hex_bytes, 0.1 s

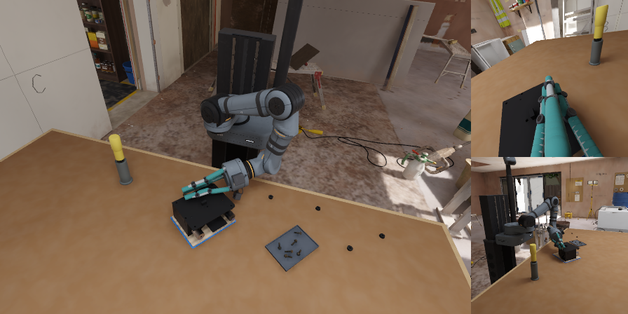R -110 603 550, -91 18 -37, -41 -46 79, 15. Base. Camera 704, 5 63 78, 100 -8 0

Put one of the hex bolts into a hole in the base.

800800800800800800ED2800800800
